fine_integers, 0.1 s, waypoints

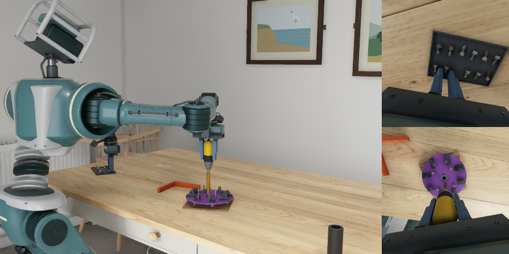R 475 -318 188, 0 0 -100, 41 -91 0, 36. L 537 366 19, 0 0 -100, 44 90 -1, 12. Base. Camera -783 -1405 543, 72 68 -14, 68 -73 0
47544,-31839,18785,-30720,-6533,13,3602,53673,36586,1863,-7073,-30590,79,1238,0,0,0

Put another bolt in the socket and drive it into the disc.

47523,-31836,18906,-30758,-6549,153,0,53696,36596,1739,-7032,-30603,107,1238,27,55,0
